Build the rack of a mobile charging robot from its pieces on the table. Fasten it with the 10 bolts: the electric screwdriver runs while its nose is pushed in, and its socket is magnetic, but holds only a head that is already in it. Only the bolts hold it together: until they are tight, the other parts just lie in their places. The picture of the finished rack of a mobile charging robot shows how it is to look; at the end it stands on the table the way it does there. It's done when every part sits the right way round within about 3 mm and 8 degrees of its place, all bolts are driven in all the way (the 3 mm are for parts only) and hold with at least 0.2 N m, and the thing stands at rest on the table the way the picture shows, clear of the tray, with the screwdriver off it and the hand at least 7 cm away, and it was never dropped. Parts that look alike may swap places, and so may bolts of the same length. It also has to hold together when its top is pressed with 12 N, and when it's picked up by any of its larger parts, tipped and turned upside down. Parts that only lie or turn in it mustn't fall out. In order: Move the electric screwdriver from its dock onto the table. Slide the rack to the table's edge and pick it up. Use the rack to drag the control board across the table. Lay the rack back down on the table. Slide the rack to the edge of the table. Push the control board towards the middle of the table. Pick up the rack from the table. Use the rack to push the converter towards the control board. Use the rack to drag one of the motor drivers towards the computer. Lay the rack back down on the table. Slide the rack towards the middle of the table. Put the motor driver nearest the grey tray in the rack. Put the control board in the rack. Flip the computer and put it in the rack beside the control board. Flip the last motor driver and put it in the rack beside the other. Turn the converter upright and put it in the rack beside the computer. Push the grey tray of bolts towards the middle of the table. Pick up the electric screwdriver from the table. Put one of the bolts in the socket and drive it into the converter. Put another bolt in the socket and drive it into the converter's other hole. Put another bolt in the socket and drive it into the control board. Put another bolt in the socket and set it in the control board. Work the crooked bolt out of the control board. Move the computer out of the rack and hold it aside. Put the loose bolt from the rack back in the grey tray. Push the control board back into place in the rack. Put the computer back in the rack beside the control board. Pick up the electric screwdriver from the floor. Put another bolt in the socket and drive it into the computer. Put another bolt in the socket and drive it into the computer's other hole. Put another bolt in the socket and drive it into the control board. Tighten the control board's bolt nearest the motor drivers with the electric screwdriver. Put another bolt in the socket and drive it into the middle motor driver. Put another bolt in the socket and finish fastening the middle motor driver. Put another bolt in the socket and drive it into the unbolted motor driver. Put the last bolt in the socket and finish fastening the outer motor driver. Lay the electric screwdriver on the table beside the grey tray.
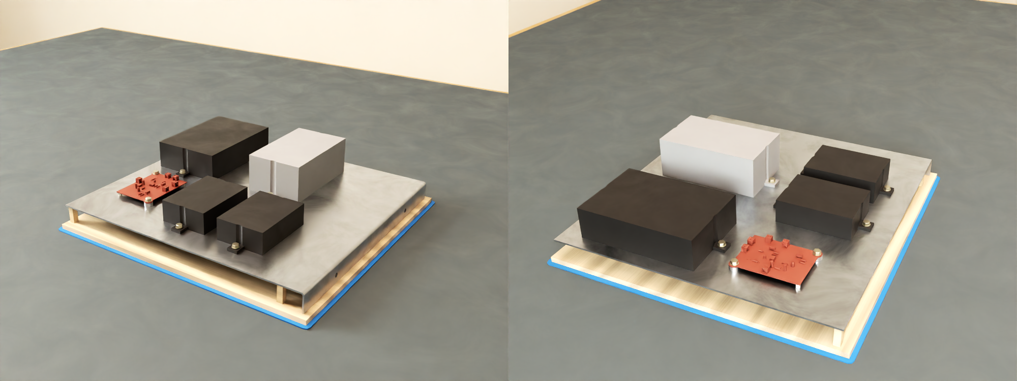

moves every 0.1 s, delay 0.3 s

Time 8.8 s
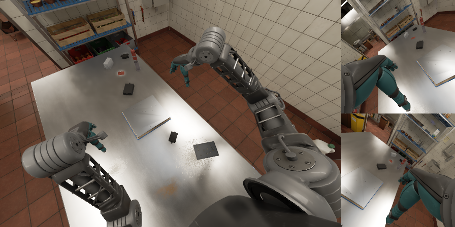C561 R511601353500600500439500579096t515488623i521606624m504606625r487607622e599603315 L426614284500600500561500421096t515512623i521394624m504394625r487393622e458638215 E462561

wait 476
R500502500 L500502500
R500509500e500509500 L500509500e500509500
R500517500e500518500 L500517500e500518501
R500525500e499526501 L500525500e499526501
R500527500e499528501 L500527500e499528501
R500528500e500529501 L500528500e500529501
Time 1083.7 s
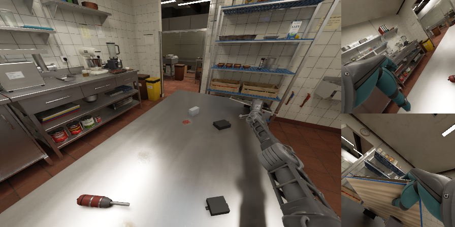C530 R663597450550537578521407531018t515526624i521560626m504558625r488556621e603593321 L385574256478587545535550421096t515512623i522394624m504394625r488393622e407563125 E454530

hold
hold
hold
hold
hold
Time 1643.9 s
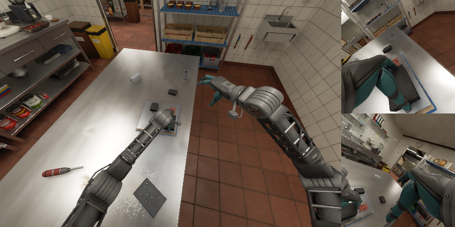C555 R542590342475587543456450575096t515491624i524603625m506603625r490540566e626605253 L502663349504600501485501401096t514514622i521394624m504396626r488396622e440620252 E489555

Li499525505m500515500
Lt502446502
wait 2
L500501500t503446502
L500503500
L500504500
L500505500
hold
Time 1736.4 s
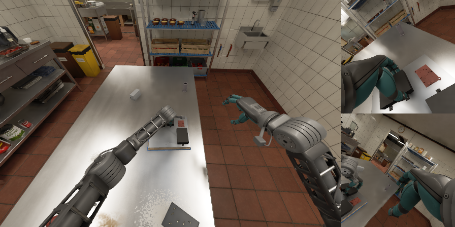C551 R564596329485587548473450582072t515503624i524590625m506590625r490540566e623616226 L498666370500600500503500400061t515491624i524415625m506415626r490457555e443611273 E503550

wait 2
Li499511500m499512498
Lt502473496i499512499m499513497
Lt502471495i499513499m500514497
Lt502469495i499515499m500516497
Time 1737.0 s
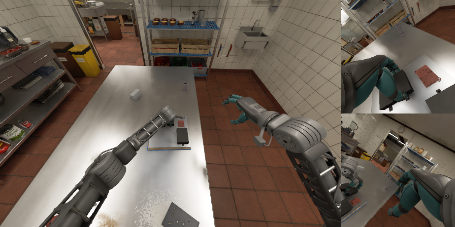C551 R564596329485587548473450582072t515503624i524590625m506590625r490540566e623616226 L498666370500600500503500400061t515491624i524415625m506415626r490457555e443610273 E503550

hold
Lm499515497
Lt502470495i499514499
hold
Lt502471495i499513499m500514497
hold
Lt502472495
Lt502473496
Lt502474496i499512499m499513498
Lt502475497
Lt502476497i499511499m500512498
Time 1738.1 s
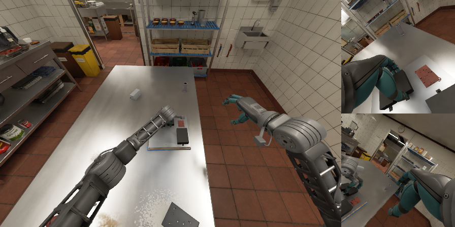C551 R564596329485587548473450582072t515503624i524590625m506590625r490540566e623616226 L498666370500600500503500400061t515491624i524415625m507415625r490457555e443610273 E503550

hold
Lt501477497
Lm500511498
Li499511500
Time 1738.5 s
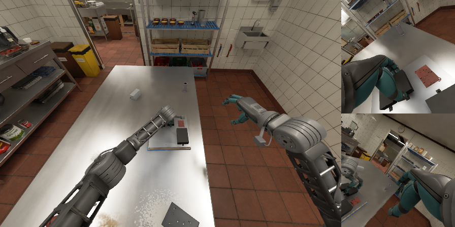C551 R564596329485587548473450582072t515503624i524590625m506590625r490540566e623616226 L498666370500600500503500400061t516491624i524415625m506415625r490457555e443610273 E503550

Lt501476497m499512498
Lt501475497
Lt501473496i499513499m500514498
Lt501471495i499515499m500515497
Lt501469495m500516497
Lt501470495m500515497
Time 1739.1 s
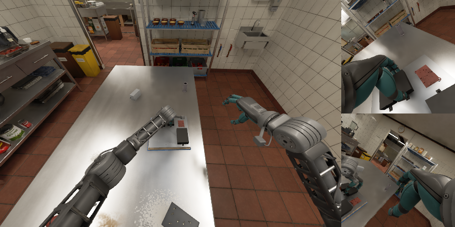C551 R564596329485587548473450582072t515503624i524590625m506590625r490540566e623616226 L498666370500600500503500400061t516491624i523415626m506415625r490457555e443610273 E503550

Li499514499
Lt502471495
Lt502472496i499513499m499514497
Lt502473496
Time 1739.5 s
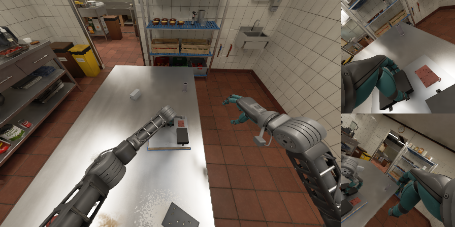C551 R564596329485587548473450582072t515503624i524590625m506590625r490540566e623616226 L498666370500600500503500400061t515491624i523415626m506415625r490457555e443610273 E503550

Lt502474496
Li499512499m500513498
hold
Lt501475496
Lt501475497
Lm500512498
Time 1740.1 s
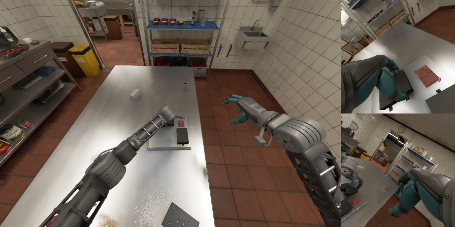C551 R564596329485587548473450582072t515503624i524590625m506590625r490540566e623616226 L498666370500600500503500400061t515491624i523415626m506415625r490457555e443610273 E503550

Lt501476497
Li500511500
Lt501475497
Lt501474496i499512499m500513497
Lt501471496i499514499m500514498
Lt502469495i499515499m499516497
Lm499515497
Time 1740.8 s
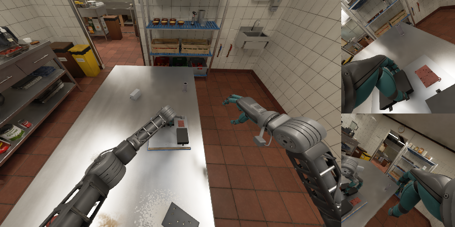C551 R564596329485587548473450582072t515503624i524590625m506590625r490540566e623616226 L498666370500600500503500400061t515491624i524415626m506415625r490457555e443610273 E503550

Lt502470495i499514499
Lt502471495
Lm500514497
Lt502472496i499513499
hold
Lt501473496
Lt501474496i499512499m500513498
hold
Lt501475497
Li499511499
